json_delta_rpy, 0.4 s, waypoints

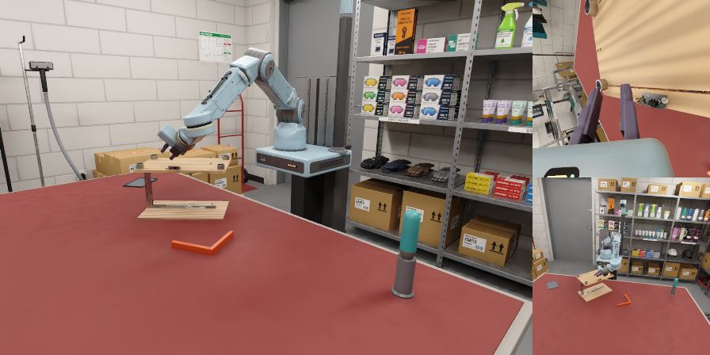R 680 40 222, 9 -80 -60, -59 44 -68, 25. Base. Camera 1221 1089 450, -66 -71 -26, -73 68 1

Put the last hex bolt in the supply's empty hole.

{"arm": {"position": {"x": 1.9, "y": -2.6, "z": -1.7}, "rotation": {"roll": 11.2, "pitch": -16.9, "yaw": -23.9}, "grip": 0.34}}
